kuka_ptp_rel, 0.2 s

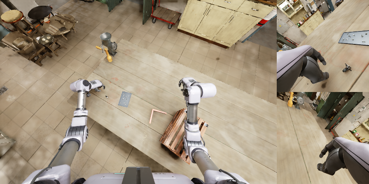R joints 8 14 118 14 -88 0, 496 -322 239, 1 -5 -100, 99 11 0, 9, tips 15 30 124, 22 63 125, 5 44 74, -11 40 66, -27 38 60. L joints 20 19 75 47 -73 -54, 547 339 85, 0 0 -100, -69 72 0, 12, tips 15 -27 125, 22 -66 126, 5 -44 74, -11 -40 66, -27 -38 59. Torso joints 702. Base. Head 0 69. Camera 216 0 869, 36 0 -93, 0 -100 0

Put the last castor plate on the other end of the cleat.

L: PTP_REL {A1 0.90, A2 0.08, A3 -1.60, A4 0.55, A5 -0.20, A6 -1.54}
L: GRIP(12.6)
